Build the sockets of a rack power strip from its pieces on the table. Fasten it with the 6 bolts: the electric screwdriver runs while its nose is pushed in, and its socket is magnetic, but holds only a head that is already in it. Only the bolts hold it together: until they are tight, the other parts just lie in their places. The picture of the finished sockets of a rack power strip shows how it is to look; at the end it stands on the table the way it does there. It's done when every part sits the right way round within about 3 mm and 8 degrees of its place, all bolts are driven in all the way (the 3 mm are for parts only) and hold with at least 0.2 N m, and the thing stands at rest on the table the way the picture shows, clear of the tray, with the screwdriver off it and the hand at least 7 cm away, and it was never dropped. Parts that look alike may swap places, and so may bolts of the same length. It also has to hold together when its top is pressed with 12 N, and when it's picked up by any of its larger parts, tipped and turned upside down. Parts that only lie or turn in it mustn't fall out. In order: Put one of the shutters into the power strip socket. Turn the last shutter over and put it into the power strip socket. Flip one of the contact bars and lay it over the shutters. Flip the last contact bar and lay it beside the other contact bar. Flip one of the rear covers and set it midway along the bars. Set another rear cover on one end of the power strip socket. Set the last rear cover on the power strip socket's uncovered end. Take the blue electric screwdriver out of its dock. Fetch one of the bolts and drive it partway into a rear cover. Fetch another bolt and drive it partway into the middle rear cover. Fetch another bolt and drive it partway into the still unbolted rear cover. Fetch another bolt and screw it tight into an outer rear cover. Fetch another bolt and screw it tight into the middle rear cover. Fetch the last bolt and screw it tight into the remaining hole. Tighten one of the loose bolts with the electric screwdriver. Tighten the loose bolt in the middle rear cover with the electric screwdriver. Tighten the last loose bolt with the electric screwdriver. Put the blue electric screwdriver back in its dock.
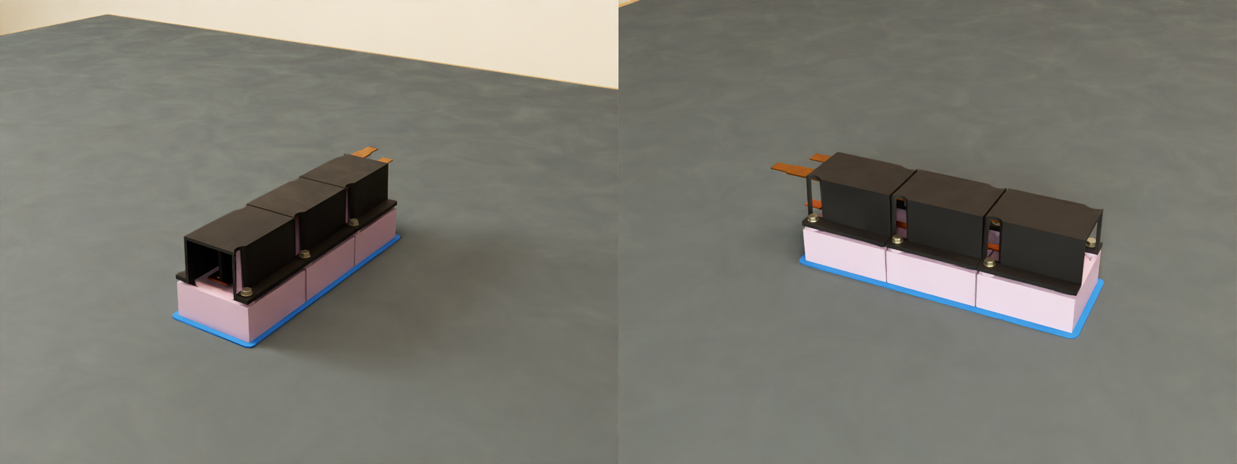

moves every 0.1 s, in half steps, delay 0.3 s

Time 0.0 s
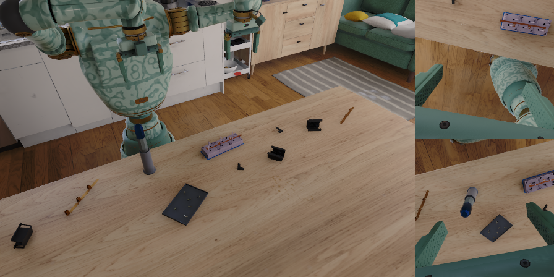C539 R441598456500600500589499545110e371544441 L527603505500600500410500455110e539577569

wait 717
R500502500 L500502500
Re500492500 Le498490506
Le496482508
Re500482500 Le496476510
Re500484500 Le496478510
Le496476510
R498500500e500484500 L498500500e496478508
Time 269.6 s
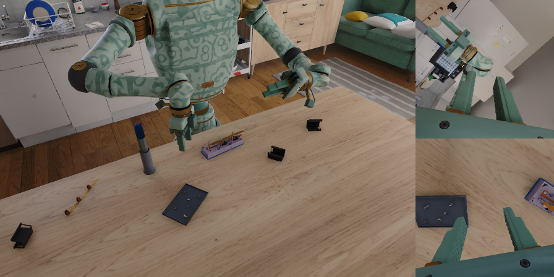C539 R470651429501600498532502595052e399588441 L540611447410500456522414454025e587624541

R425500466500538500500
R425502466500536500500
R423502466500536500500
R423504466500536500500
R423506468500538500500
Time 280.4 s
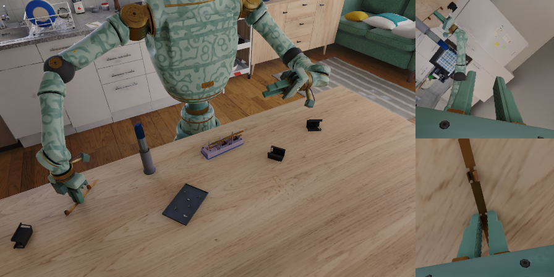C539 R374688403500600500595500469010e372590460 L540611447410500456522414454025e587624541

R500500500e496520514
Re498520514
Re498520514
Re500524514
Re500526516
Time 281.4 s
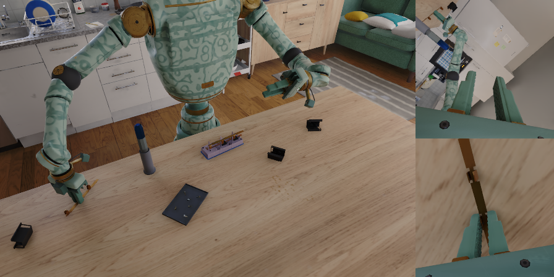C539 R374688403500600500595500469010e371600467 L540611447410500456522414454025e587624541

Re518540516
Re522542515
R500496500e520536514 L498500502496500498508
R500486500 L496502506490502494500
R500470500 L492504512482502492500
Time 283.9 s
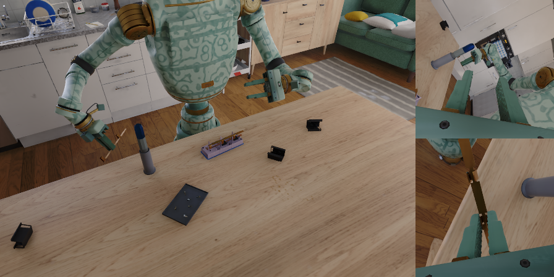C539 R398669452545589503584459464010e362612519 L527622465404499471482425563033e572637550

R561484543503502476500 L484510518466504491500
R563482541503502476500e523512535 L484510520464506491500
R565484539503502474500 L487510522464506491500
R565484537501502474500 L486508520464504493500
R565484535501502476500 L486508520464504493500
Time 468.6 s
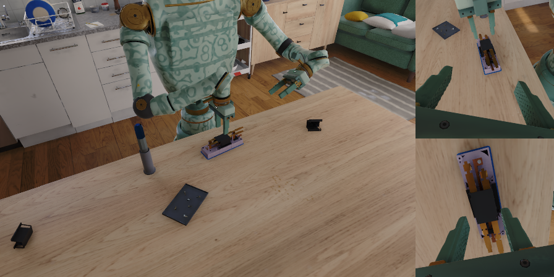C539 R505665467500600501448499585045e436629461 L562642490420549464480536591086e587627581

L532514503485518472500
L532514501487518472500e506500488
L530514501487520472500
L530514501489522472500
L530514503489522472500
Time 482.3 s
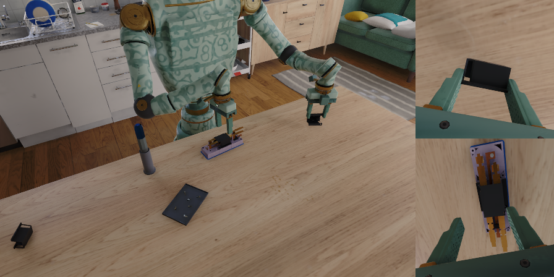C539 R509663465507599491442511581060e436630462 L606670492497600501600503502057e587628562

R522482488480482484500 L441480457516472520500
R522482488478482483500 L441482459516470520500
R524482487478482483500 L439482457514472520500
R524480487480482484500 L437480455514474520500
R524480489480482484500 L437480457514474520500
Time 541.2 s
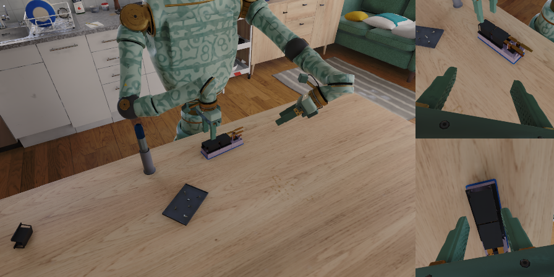C539 R493665460499600501448499586045e423627459 L555640445424564511536526590075e581603511

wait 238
R492488496500502500500
R480472486500504500500
R463454475500504500500
R451436469500506500500e455452463
R443426465500508500500
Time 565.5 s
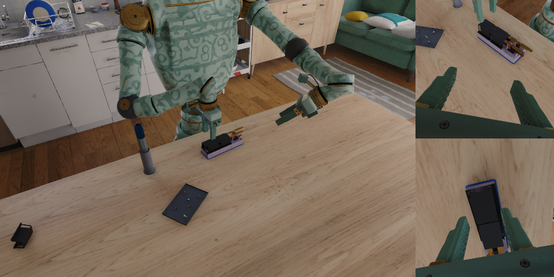C539 R492664460499600501449499586045e422627458 L555640445424564511536526590075e581603511

R443426463500508500500
R445426461502508500500
R445426463502508500500
R443428461500508500500e448438485
R441432459500508502500
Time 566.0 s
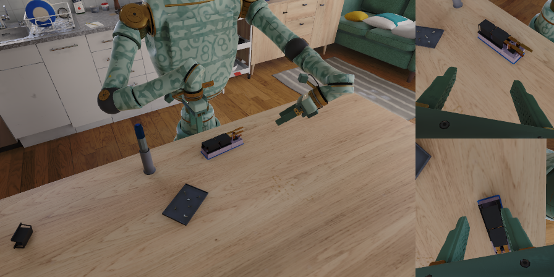C539 R480648451500600500454500589045e410613449 L555640445424564511536526590075e581603511

R435440453500508502500
R429450450500510500500
R425464448500512500500e439468523
R423476446500512502500
R421486446500510502500
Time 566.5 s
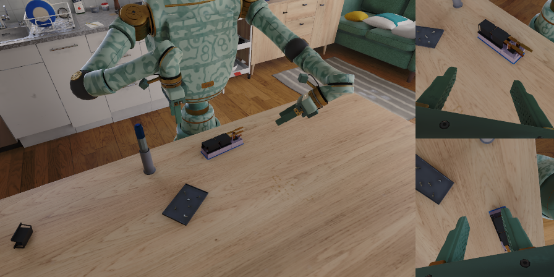C539 R464629440500600500461500592045e395596445 L555640445424564511536526590075e581603511

R417490444500510500500
R417496444500512500500e453488535
R417502446500512500500
R421508446500512502500
R423516444498512502500
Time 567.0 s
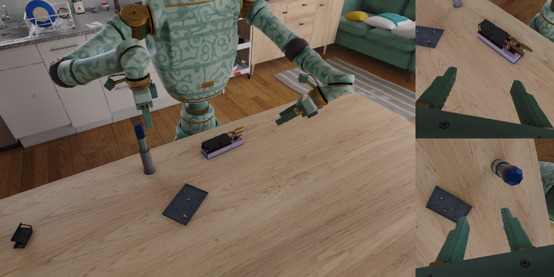C539 R443623425501600501470499595045e379589453 L555640445424564511536526590075e581603511

R425526446498512500500
R425534450498510500500e486510518
R427540450498510502500
R433548452498510502500
R437554451498510500500
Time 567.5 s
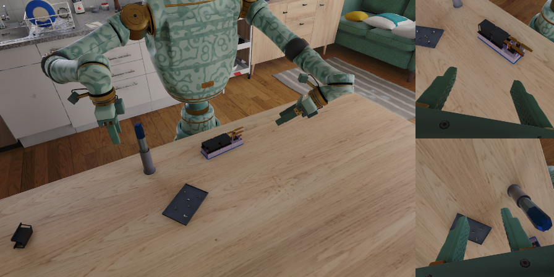C539 R422627410501600501481499598045e371587460 L555640445424564511536526590075e581603511

R435558453498510500500
R435558453500510500500
R435558453498508502500
R445552461498508502500
R459540471
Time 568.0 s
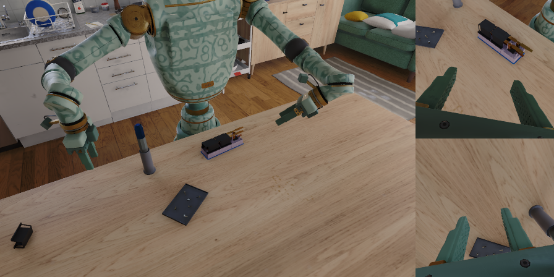C539 R403640396501600501490500600045e371592462 L555640445424564511536526590075e581603511

R478522483498504500500
R492510494
hold
hold
hold
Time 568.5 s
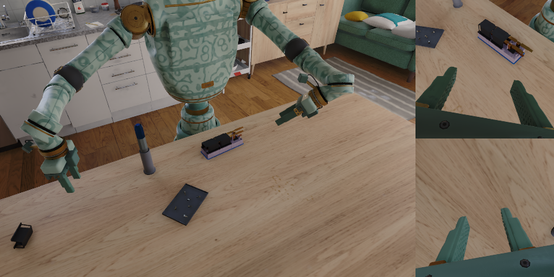C539 R389651387501600501496499600045e377599459 L555640445424564511536526590075e581603511

hold
hold
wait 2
B500495500
B500486500
B500476500
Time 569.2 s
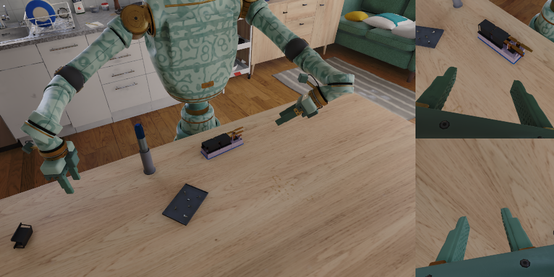C539 R389652387501600500497500600045e377599459 L555640445424564511536526590075e581603511

B500467500
B500459500
B500454501
B500451501
B500450500
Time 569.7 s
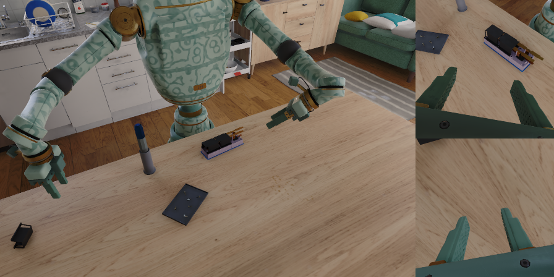C539 R379652382501600500497500600045e368599455 L544640440424564511536526590075e573603506

B500451500
B500456500
B500462500
B500469500
B500478500
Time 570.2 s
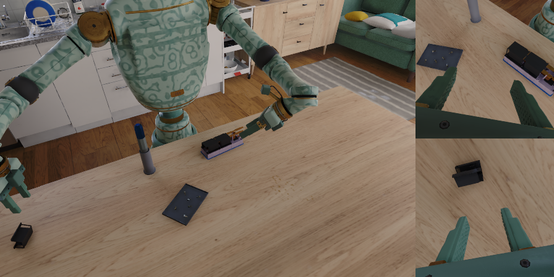C539 R356652370501600500496500600045e345599443 L521640428424564511536526590075e549603495

B500488500
hold
hold
hold
hold
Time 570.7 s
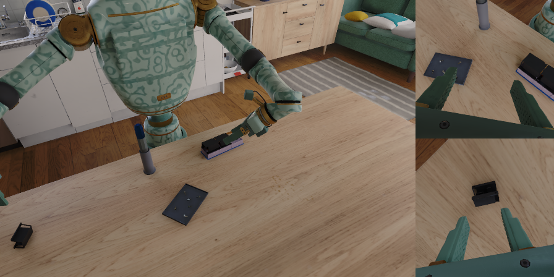C539 R344652364501600500496500600045e332599437 L510640422424564511536526590075e536603489

hold
hold
hold
hold
hold
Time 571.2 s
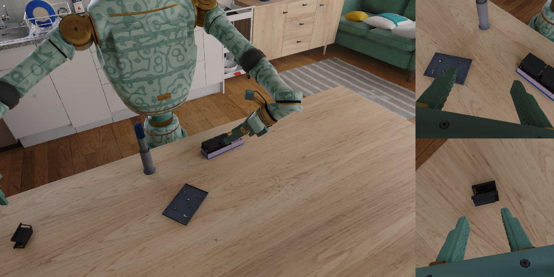C539 R345652364501600500496500600045e332599437 L510640423424564511536526590075e536603489

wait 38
R500506502500500500540
R500522502500500500540
R498542500500500500528
R498558500
R500558500
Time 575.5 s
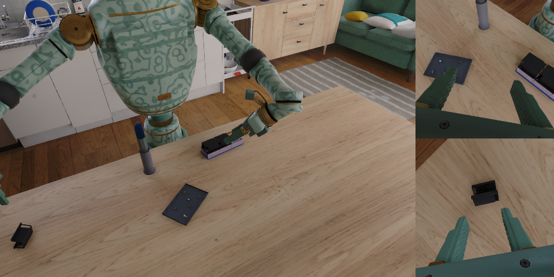C539 R345652365501600500497500600059e332599437 L510640423424564511536526590075e536603489

R500546500
R500528500
hold
hold
hold
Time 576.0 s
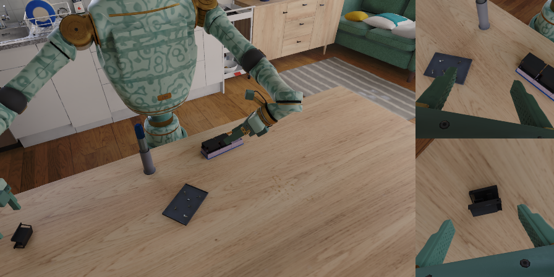C539 R345666364501600500496500600087e336605437 L510640423424564511536526590075e536603489

hold
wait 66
R500504502500498500484
R500514502
R500528500500500502500
R502538500498502502500
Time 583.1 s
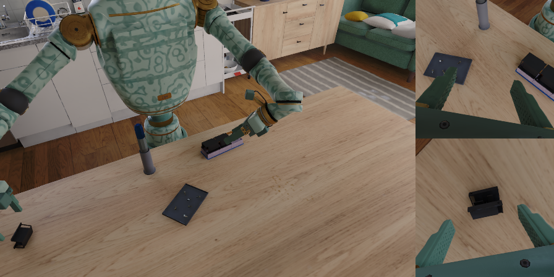C539 R345667364501600500497500600087e336605437 L510640423424564511536526590075e536603489

R502542502
R500538504
R498528502
R498518500
R500510500
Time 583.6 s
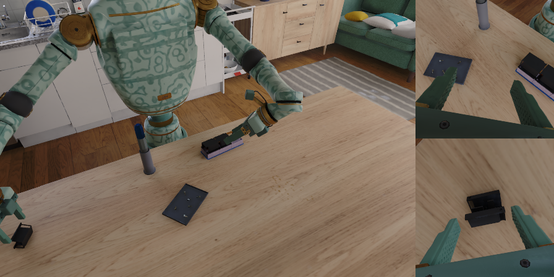C539 R345675364500600500497500600071e339608437 L510640423424564511536526590075e536603489

hold
hold
R500498502500500500460
R500498502500500500460
R500500502500500500490
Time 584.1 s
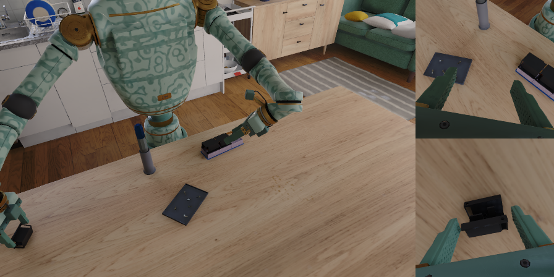C539 R345680365500600500497500600071e341610437 L510640423424564511536526590075e536603489

R500498500500500500490
R500498500500500500490
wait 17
L500500502500500500485
R500488500 L496500500496498498500
R500470500 L488500500492496498500
R508448504502498498500 L482502500488496496500
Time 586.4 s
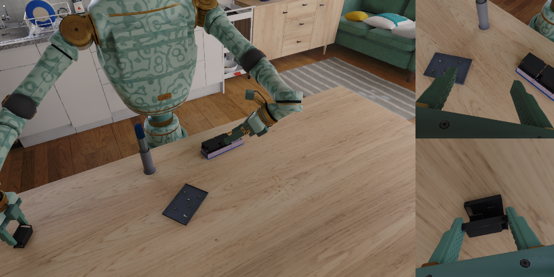C539 R345680365500600500497500600057e341610437 L510640423424564511536526590075e536603489

R520432510502496496500 L478504500484494494500
R544442517506490492500 L476504499482492494500
R575464528510482486500 L474502499482492494500
R595478534512478482500 L474502499480492494500
R601484534512478480500 L474502501480490494500
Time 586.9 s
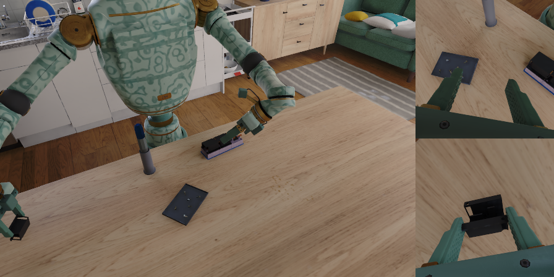C539 R348668366502600500494500600057e337607438 L506641422426567501533534588060e538609494

R603484534514478480500 L474502501482490494500
R605482536514478482500 L476504499482492492500
R605482538512478482500 L474504499482492492500
R603484538512478480500 L474502499480492494500
R601484538512478480500 L474500499480492494500
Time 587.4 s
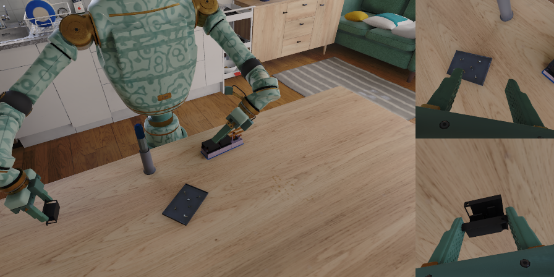C539 R373663374516598512474492596057e338607437 L500641422431570483528547583060e538618502

R601484538512476482500e542520485 L474502499482492494500
R599484536512478482500 L476502499482492494500
R601484536512478482500 L476502499482492494500
R599482536512478482500 L476502501482492492500
R601484538512478482500 L474502501480492492500
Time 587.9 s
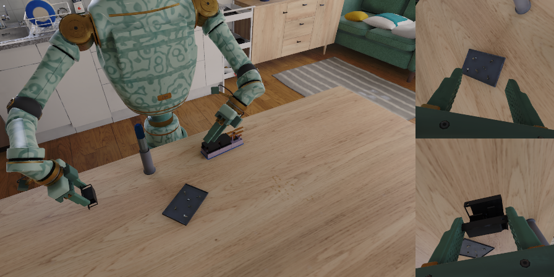C539 R400659384528592527453489588057e347611433 L493642421437570466526560576060e534626509

R601484538512478482500 L474500501480492494500
R599484538510478482500 L476500499482492494500
R599484536510480482500e572514492 L476500499482492492500e465526523
R597484532512480482500 L476500501480492492500
R595484532512478482500 L476500501480492494500
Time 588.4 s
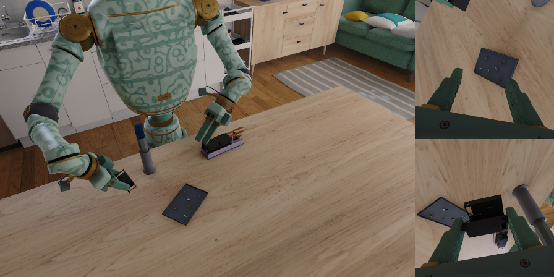C539 R428655394535583543434489574057e361614428 L486642421445566449524571566060e528633515

R597480536510478482500 L476500501482492494500
R597480538510480482500 L478498500482490494500
R593480536510480482500 L478496500480492492500
R577484530508482484500 L480498500484494494500
R556488521506488488500 L484500500488494496500
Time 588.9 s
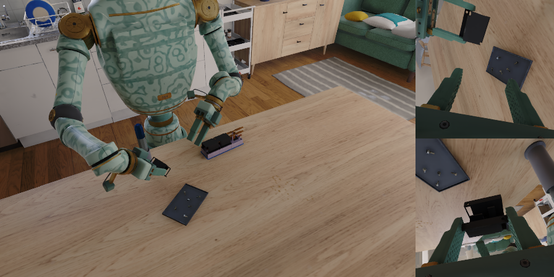C539 R454650403538572559419495558057e382616426 L480641421453559434524580555060e519639522

R532494511504494494500 L490498500
L496498502
hold
hold
hold
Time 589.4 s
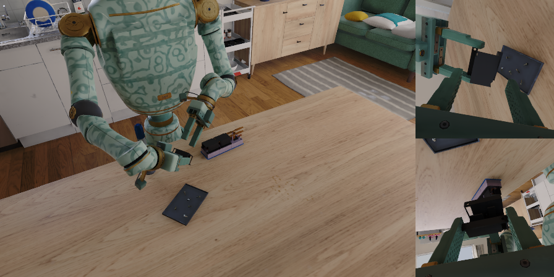C539 R470647410537564568412500548057e399613426 L476641421459553426525585547060e513643526

hold
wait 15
L498502496498500500488
L494510486
L489516476500498498500
L487518470500498498500
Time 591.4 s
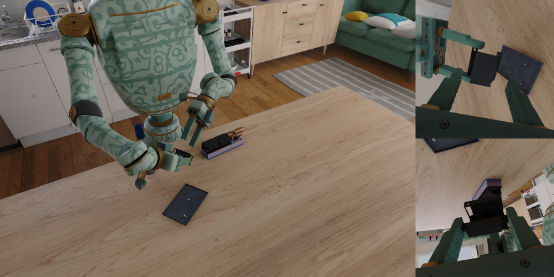C539 R470647409537564567412500548057e399613426 L476641421459553426525585547059e513643527

L483518472e476502483
L486516478498500500500
L490510484
L494506488
L496504494
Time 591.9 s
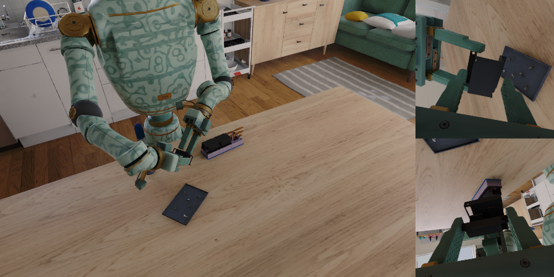C539 R470648409537564567412500548057e399613426 L473646414459553425525585547048e509643523

L498502498
hold
hold
L500498502500500500460
L500498502500500500460
L500498500500500500463
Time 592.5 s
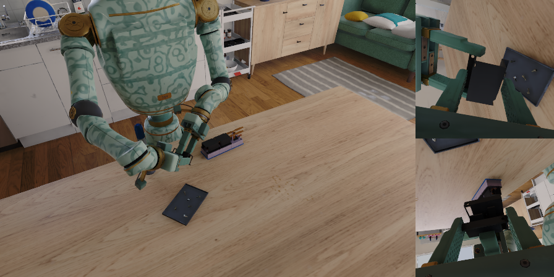C539 R470647409537564567412500548057e399613426 L472647412459552425525585546048e507643521

hold
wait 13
R500500502500500500518
hold
hold
L500500502
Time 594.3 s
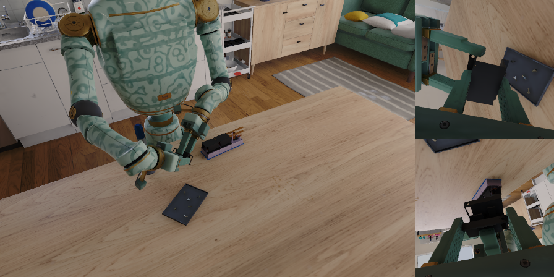C539 R470647409537564568412500548057e399613426 L472647411459552425525585546037e507643521

R500498500 L500498504
R498496498 L508490518
R496492494 L519480534502498500500
R494488490 L531488547514492502500
R492484486 L537502557526488505500e515504526
R490484486 L539510557530484505500
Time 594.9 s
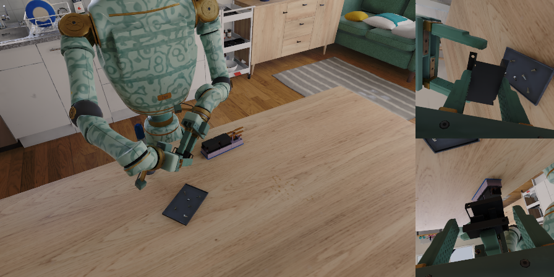C539 R470647409537564568412500548075e399613426 L473646413460552425525585546037e508643522

R490484486 L539514553532484505500
R492484486 L539516551532482505500
R492484486 L537516549532482505500
R492484486 L539516549532480503500e512496506
R490486486 L539514549532480501500
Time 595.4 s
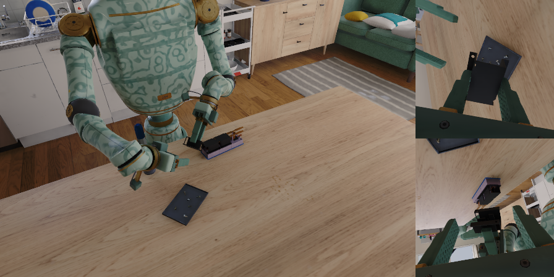C539 R468644406537564568412500548075e398610423 L482647427466566433515574565037e512644528

R492488488 L537514549532480501500
R496490492 L539512549532478501500
R498494496 L541514551530476499500e524492505
L539514551530476499500
L539514553530476497500
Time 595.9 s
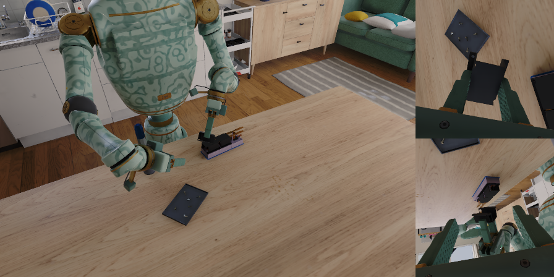C539 R466640402537564568412500548075e398606421 L492651439473580447501556583037e517643531

L539512553530476497500
L539512551528476497500e540480509
L539512549528476495500
L539512549528474493500
L539512551526474491500
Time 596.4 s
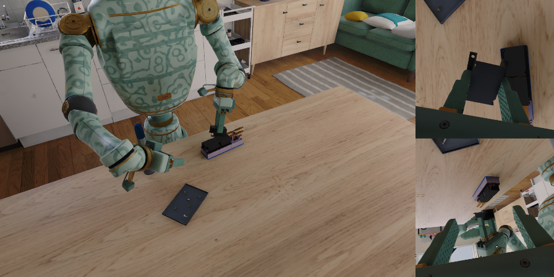C539 R465639401537564568412500548075e398606421 L504655454484593468480529593037e526640534

L541512551526474491500e566452513
L541514551526474493500
L533528543520478494500
L523544529514486496500
L510542516508492498500
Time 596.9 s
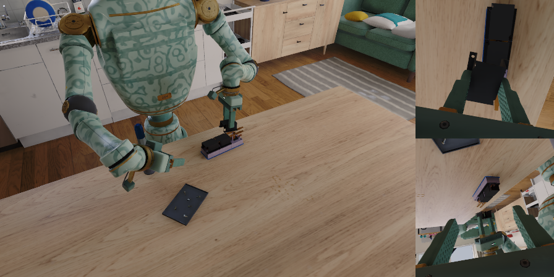C539 R465639401537564568412500548075e398606421 L515659468496599488459509591037e540631537

L504532506
L500518502
hold
hold
hold
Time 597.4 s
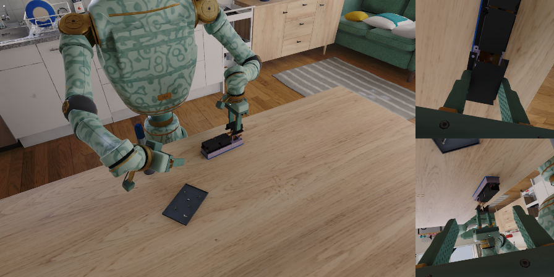C539 R465639401537564568412500548075e398606421 L520668475500600500448500585037e541630542

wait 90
L500504502500500498500
L500510504
L500508504502500498500
hold
L498500500500500500500
